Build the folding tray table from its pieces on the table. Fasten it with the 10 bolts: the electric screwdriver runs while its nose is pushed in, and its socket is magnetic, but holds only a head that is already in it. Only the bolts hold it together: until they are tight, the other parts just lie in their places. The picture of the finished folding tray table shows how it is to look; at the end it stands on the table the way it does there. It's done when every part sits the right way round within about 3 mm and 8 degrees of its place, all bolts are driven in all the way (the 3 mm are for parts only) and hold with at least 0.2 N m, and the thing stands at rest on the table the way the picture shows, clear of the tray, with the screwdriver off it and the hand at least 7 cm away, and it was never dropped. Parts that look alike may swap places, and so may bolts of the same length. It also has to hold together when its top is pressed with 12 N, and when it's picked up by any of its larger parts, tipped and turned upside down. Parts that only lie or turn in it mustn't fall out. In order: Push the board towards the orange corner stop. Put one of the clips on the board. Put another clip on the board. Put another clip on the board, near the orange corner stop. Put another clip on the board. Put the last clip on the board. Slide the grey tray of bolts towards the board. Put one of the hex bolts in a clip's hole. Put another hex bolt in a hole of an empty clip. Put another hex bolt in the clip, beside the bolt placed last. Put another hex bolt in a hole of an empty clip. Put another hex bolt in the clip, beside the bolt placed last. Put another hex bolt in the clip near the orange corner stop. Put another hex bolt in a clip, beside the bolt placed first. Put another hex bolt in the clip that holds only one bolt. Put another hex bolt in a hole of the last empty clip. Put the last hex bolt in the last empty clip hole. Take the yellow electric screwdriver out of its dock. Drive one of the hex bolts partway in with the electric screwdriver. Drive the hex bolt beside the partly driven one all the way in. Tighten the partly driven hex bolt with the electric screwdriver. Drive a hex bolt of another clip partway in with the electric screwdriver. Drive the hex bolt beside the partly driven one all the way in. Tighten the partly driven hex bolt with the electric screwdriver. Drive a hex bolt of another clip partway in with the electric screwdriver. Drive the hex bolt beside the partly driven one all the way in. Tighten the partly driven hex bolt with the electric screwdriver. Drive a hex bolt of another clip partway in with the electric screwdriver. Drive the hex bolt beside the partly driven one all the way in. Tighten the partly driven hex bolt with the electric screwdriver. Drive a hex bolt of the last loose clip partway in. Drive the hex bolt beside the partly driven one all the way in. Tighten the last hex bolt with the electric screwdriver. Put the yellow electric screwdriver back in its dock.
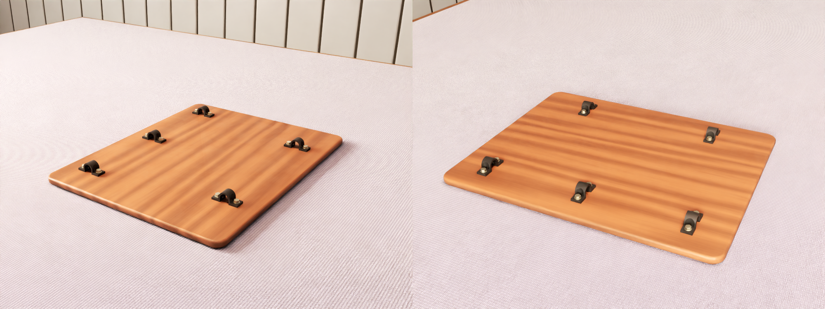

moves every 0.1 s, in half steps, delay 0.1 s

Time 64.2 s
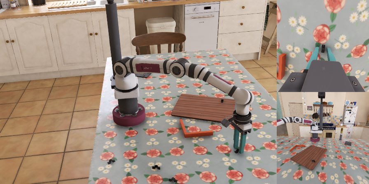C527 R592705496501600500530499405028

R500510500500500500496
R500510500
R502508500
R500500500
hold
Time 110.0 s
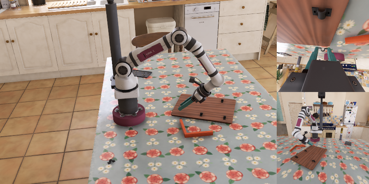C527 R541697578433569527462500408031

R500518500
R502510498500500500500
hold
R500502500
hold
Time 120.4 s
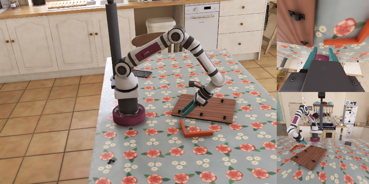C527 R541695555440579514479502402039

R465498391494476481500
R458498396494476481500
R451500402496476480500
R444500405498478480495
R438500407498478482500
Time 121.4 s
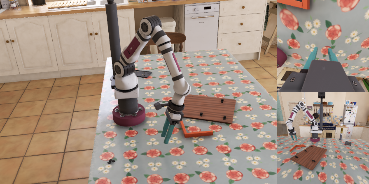C527 R513695506471596496518501402037

R410498449501480485500
R407500456503482487503
R403504463503482487500
R402506469503482487500
R403508477502484489496
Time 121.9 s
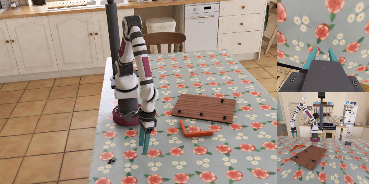C527 R486695493488599496536500407040

R407508482502484489500
R409506486504486491500
R416508487504486491500
R425510491505488493500
R440514496503490493500
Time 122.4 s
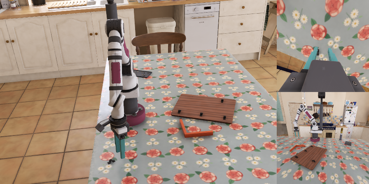C527 R466697489498600498546499411036

R457516501501492496500
R474516501
R486514501
R496510501
hold
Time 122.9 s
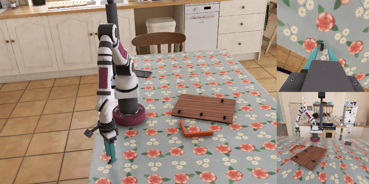C527 R457701489501600499550499414036

R500500500
hold
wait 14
R500496500
R500490500500502500504
R498486500500514500500
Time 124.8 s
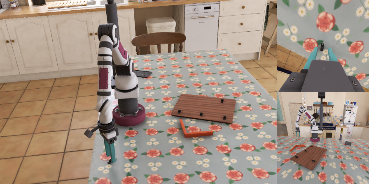C527 R457701489500600499550499413036

R496484501500526500500
R496486501500542500500
R496490501500556500503
R495496503502568500500
R493498504502576500503
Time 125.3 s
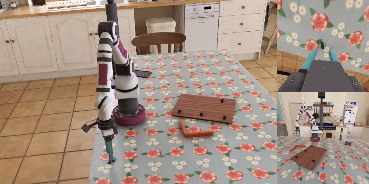C527 R457697489500600499523498403043

R492500502500578500500
R494498501500578500503
R494500501500580500500
R494500501500578500500
R494502501500574500500
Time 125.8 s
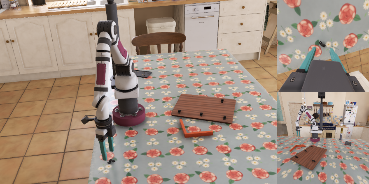C527 R455697490500600499448499415049

R494504501500566500500
R496508501500552500500
R496508501500538500500
R498508500500522500500
R498508500
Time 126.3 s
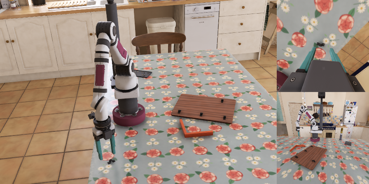C527 R454699490500600498415499447049

R500506500500502500500
hold
hold
hold
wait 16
R500496500500498500500
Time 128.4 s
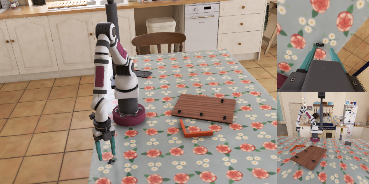C527 R453700490500600498413499451049

R500492498500492500497
R502490498500480500507
R502490500500466500490
R504492501500448500495
R504496501500432500490
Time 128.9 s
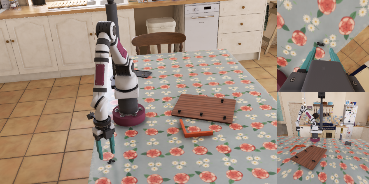C527 R454698490500600498424499435045

R504498499500424500500
R504498499500420500491
R506500501500418500500
R506502501500418500497
R506502499500420500500
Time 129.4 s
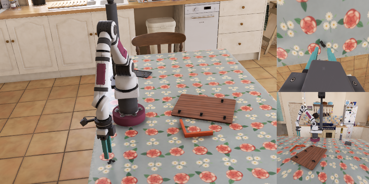C527 R455697490501600499484499401028

R506502499500422500500
R504506501500432500500
R504512501500446500500
R504516501498464500500
R502518500498480500500
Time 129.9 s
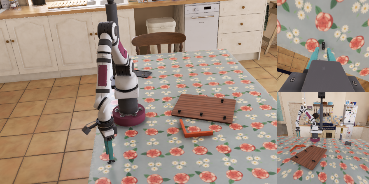C527 R456699490500600499543499410028

R500516500500490500500
R500512500
hold
hold
hold
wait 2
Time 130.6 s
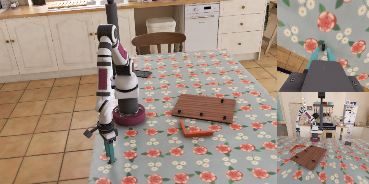C527 R457702490500600499549499413028

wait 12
R502504500
R502506500500502500500
R502508500
R502510500
R500510500
R500510500
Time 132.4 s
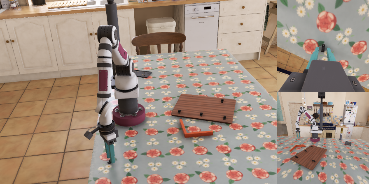C527 R457704490500600499548499412028

R500510500
R500508498
R500508498
R500508498
R502506500
